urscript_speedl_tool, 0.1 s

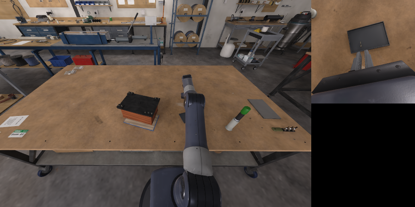R 284 642 602, 16 84 -51, -94 -2 -33, 12. Base. Head 0 45. Camera 698, 0 71 70, 100 0 0

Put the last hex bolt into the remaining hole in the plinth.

speedl(in_tool([-0.010, -0.017, 0.032, -0.01, 0.02, 0.04]), a=5)
rq_move(227)
set_base([0.000, 0.000, 0.00])
set_head([0.00, 0.00])
